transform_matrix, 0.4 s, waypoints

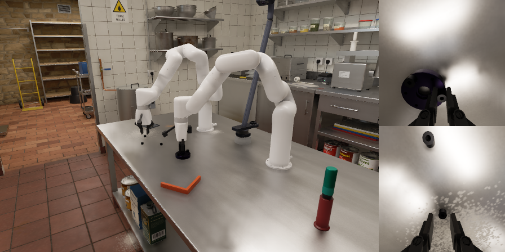R 481 -430 46, 0 0 -100, 79 -61 -1, 30. L 408 -53 44, 0 -1 -100, -38 -92 1, 15. Camera 1022 1076 584, -48 -82 -31, -86 51 -2
right matrix: 0.611 0.791 -0.004 0.481 0.791 -0.611 0.005 -0.430 0.001 -0.006 -1.000 0.046; gripper: 0.030
left matrix: 0.925 -0.381 0.003 0.408 -0.381 -0.925 -0.007 -0.053 0.005 0.005 -1.000 0.044; gripper: 0.015

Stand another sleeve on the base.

right matrix: 0.612 0.791 -0.004 0.481 0.791 -0.612 0.004 -0.430 0.001 -0.006 -1.000 0.046
left matrix: 0.922 -0.386 -0.001 0.407 -0.386 -0.922 -0.006 -0.053 0.001 0.006 -1.000 0.043; gripper: 0.030
